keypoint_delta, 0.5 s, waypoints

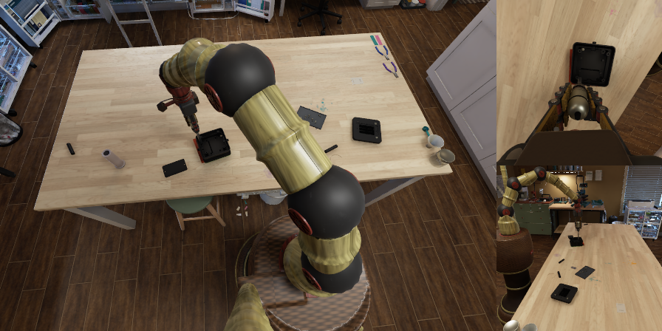R -224 773 542, 0 100 3, 49 2 -87, 32. Base. Camera 955, 0 91 42, 100 0 0

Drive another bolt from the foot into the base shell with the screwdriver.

R499500501518501470486499526 B500500500
